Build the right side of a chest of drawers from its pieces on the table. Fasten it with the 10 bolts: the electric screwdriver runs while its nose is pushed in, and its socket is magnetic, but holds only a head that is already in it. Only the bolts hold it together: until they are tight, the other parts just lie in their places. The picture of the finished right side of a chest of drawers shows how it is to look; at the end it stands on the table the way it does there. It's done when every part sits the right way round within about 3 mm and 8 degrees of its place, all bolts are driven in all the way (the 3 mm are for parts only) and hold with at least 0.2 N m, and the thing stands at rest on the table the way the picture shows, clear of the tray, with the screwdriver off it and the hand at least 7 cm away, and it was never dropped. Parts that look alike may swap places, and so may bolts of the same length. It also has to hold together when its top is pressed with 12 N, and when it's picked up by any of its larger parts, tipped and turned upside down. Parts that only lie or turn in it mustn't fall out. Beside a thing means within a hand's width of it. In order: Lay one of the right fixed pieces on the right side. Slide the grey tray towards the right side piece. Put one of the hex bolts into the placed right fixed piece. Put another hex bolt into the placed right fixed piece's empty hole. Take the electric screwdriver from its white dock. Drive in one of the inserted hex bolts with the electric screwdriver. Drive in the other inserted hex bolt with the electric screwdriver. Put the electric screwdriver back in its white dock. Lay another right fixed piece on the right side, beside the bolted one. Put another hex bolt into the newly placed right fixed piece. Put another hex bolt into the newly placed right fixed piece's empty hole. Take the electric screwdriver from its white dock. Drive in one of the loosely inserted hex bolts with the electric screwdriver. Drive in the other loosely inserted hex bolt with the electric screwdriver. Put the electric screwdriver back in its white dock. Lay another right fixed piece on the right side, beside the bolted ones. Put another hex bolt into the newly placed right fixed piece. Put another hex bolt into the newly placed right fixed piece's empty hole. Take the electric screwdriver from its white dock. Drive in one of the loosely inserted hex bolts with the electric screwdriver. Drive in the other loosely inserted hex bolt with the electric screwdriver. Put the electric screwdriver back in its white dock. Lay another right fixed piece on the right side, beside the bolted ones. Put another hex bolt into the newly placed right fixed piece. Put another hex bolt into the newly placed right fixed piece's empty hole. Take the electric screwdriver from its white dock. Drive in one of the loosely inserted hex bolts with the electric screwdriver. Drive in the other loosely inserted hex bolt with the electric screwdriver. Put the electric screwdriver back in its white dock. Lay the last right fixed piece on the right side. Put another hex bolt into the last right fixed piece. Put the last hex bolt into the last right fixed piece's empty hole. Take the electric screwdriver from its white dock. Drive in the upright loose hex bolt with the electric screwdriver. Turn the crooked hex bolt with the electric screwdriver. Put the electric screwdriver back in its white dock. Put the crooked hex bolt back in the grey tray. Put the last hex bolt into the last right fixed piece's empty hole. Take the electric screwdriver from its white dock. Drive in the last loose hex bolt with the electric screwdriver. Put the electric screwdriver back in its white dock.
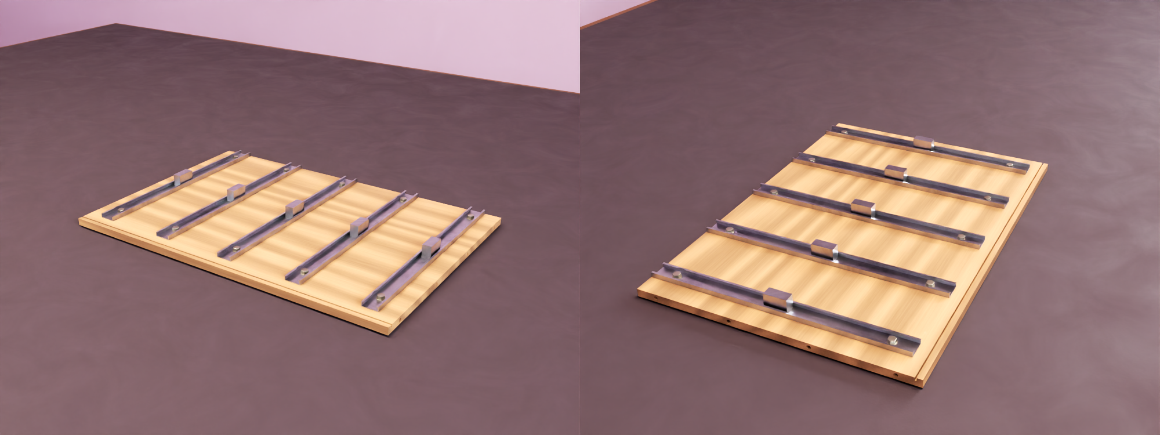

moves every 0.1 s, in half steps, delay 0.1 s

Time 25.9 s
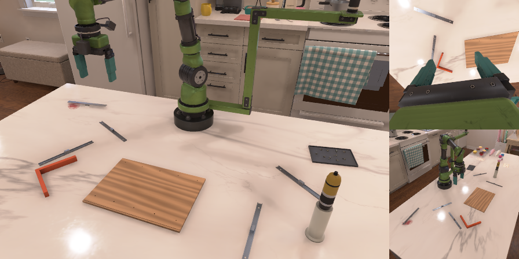C533 R424587460500600500594500467094e487528505

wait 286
R500500500500500500460
R503502497500498500460
R508506492502494500460
R524514475504482501460
R542526456506470501461
R559534445508460502500
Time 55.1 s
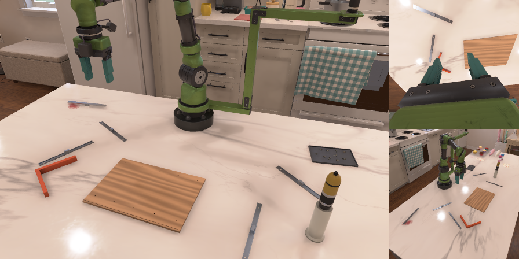C533 R427588458500600501596501473055e488528505

R569538437509456504500
R576540435509454504500
R578540435508452502500
R581538438506452501500
R585536441506454501500
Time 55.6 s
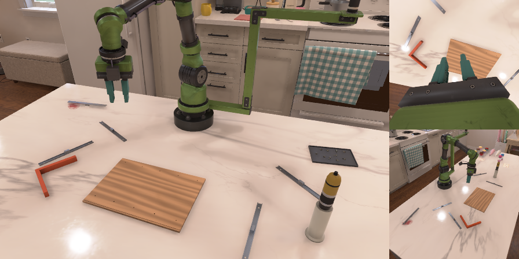C533 R445599441495599509599504514031e489529501

R586536443504456501500
R588540446504456501500
R591538450504456501500
R592534455502456500500
R593534457502456500500
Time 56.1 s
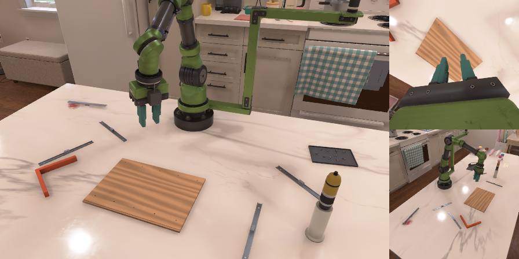C533 R469609426489599510584503554031e490530493

R595534461502456498500
R596534464500458498500
R596536466500458498500
R599536469500458498500
R600536475501458496500
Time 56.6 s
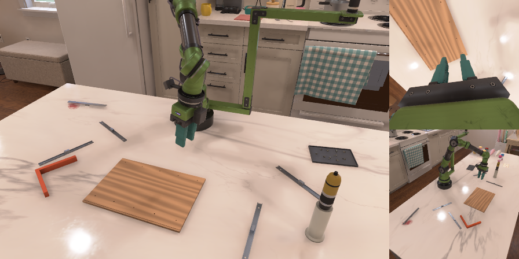C533 R495618416486599507555502583031e492533483

R601536479501458496500
R600536481501460496500
R601536485501460496500
R603538490499460496500
R605538497499460494500
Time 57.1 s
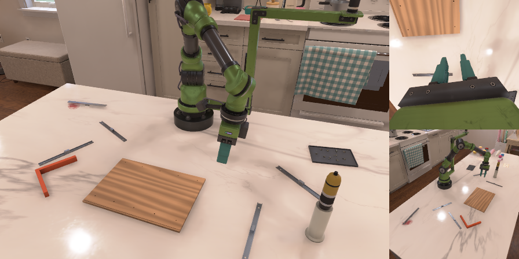C533 R522628410487599503520499598031e497539471

R606536501501462494500
R608534503501462494500
R607536507499462494500
R606534511500462492500
R604532513502462492500e538540467
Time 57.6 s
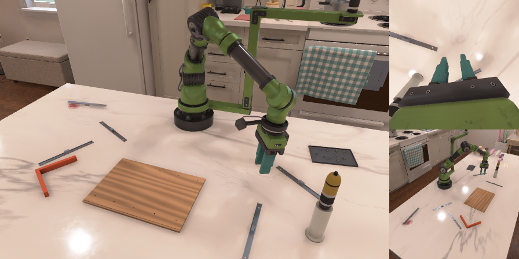C533 R551638410491600500483499599031e508548461

R601534516502462492500
R600536522502464490500
R585536523502472492500
R562536518499480494500
R535530510499488496500
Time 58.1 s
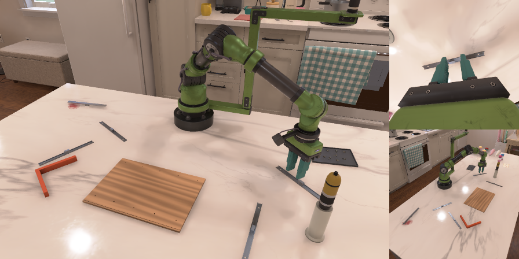C533 R578648415498600500452499588031e519559454

R516520503500494498500
R504510499
hold
hold
hold
hold
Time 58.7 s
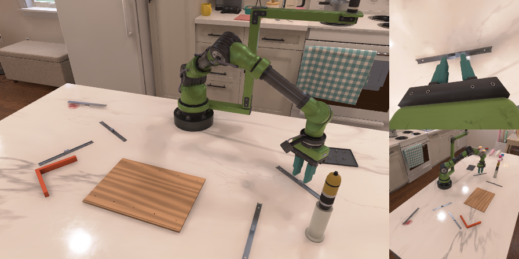C533 R582653416500600500447500585031e522562453

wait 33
R501504496
R502510492
R501518494
R501522496
R501518496
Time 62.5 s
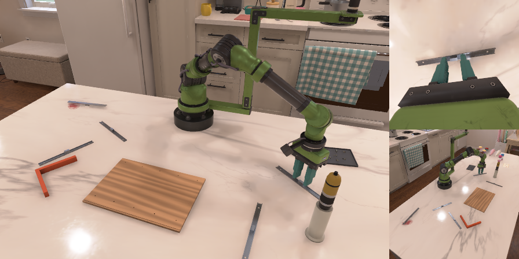C533 R583655415500600500447500585031e523564452

R498510498
R498504500
hold
hold
R500500500500500500469
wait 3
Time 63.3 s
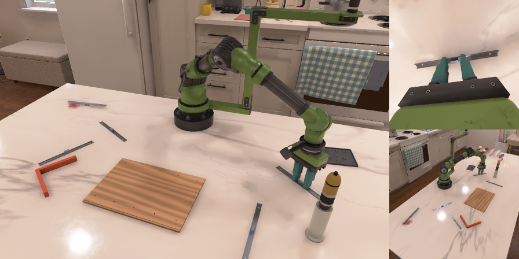C533 R583657415500600500447500585031e523565451

hold
hold
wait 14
R500494498
R497486497
R485474493500502500500
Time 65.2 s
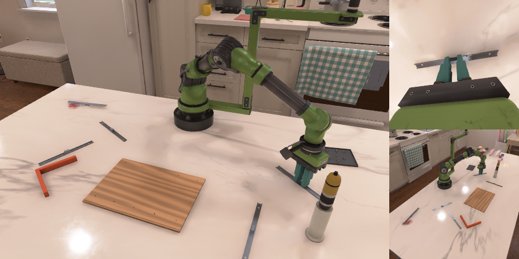C533 R583657415500600500447500585017e523565451

R467468484500504500500
R442468477502508502500
R418476474502512502500
R402484470502514502500
R398490471502516502500
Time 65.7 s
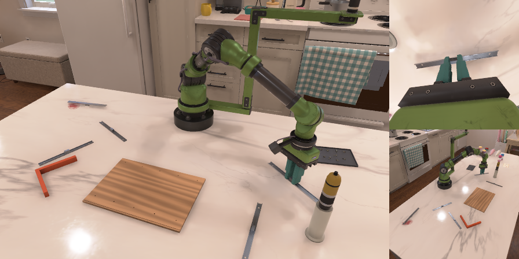C533 R570650410499600500452499588017e515559453

R395496475502516502500
R394500479502516500500
R393502483502516500500
R390500486502516502500
R390498490502516502500
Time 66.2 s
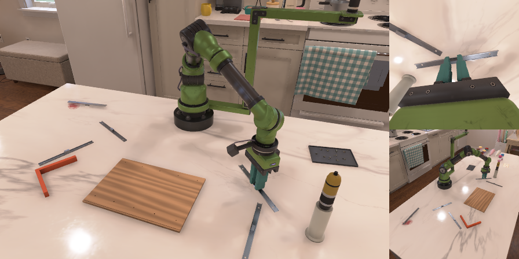C533 R542649404498600502465497594017e500553455

R389498494502516500500e443488518
R388500498502518500500
R389502502500518500500
R392502505500518502500
R394500507502518502500
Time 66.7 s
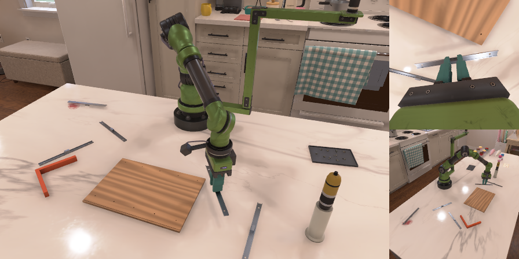C533 R512649403498600503481497598017e485549460

R395498510500518500500
R393498513500520500500
R392500517500520500500
R393500520500520500500
R392500523500520500500
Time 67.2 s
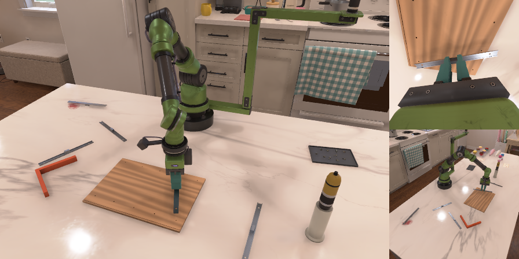C533 R483649406499600504499496600017e474547467

R394500526498522500500
R394500528498522500500
R397500533498522502500
R400498535498522502500
R405496539498522502500e464502533
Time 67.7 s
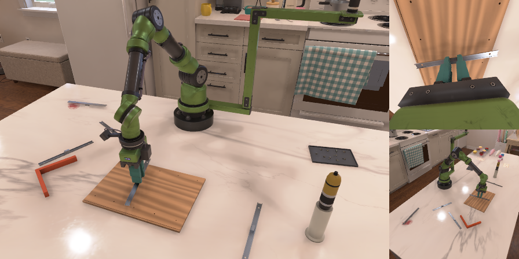C533 R454649413500600502519498598017e464546475

R413502540498520500500
R431512536498516500500
R456520525498510502500
R477522513500506502500
R491518504
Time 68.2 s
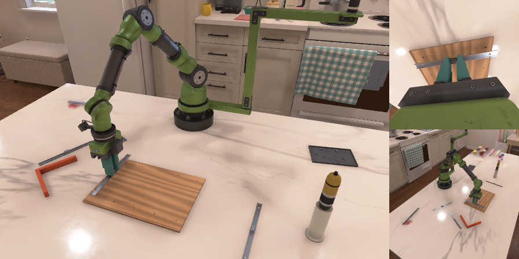C533 R433651422500600500535500594017e457548481

R498510500
R500504500
hold
hold
hold
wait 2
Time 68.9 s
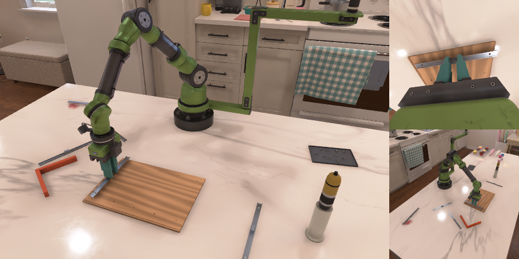C533 R432653423499600500535500594017e455549481

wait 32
R498502498
R497506495
R497508497
R498508498
R500506498
R500504500
